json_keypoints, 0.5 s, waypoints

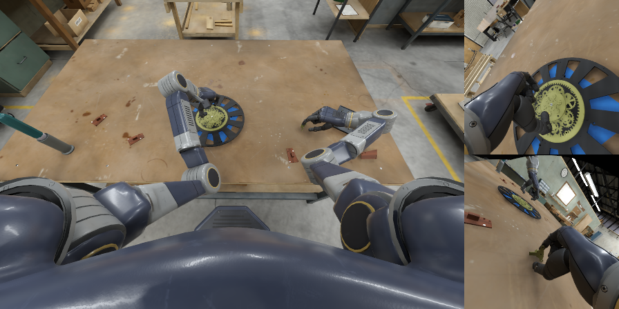R 514 -340 785, 21 43 -88, 39 79 48, 14, tips 15 27 124, 16 70 125, 7 43 70, -10 40 62, -22 40 56. L 577 96 815, 2 -1 -100, -80 60 -2, 31, tips 16 -16 107, 16 -79 108, 6 -44 74, -10 -40 66, -21 -39 60. Base. Head 0 64. Camera 96 -1 1349, 44 0 -90, 0 -100 0
{"right": {"points": [488.8, -391.3, 890.6, 507.2, -353.4, 776.9, 520.7, -326.3, 793.3], "thumb": [15.4, 26.7, 124.1], "index": [15.5, 69.7, 125.0], "middle": [6.5, 42.5, 69.5], "ring": [-10.0, 40.4, 61.7], "little": [-21.8, 40.4, 56.2]}, "left": {"points": [574.8, 96.8, 934.9, 557.0, 110.8, 814.4, 597.4, 80.4, 815.5], "thumb": [15.7, -15.7, 107.0], "index": [15.8, -78.8, 107.7], "middle": [6.0, -43.6, 73.9], "ring": [-9.6, -40.3, 66.4], "little": [-20.8, -38.9, 59.8]}, "base": [0.0, 0.0, 0.000], "head": [0.001, 1.111]}

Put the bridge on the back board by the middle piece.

{"right": {"points": [487.4, -393.7, 894.7, 501.0, -367.3, 776.3, 519.0, -330.7, 795.0], "thumb": [15.0, 19.0, 124.1], "index": [15.0, 74.6, 124.9], "middle": [6.5, 43.4, 74.7], "ring": [-10.0, 39.9, 66.3], "little": [-20.9, 39.4, 59.3]}, "left": {"points": [574.7, 97.0, 935.0, 556.7, 111.0, 814.4, 597.4, 80.4, 815.6], "thumb": [16.4, -16.0, 107.1], "index": [15.7, -79.0, 107.6], "middle": [6.1, -43.6, 74.0], "ring": [-9.6, -40.4, 66.6], "little": [-20.6, -38.8, 59.7]}, "base": [0.0, 0.2, 0.000]}
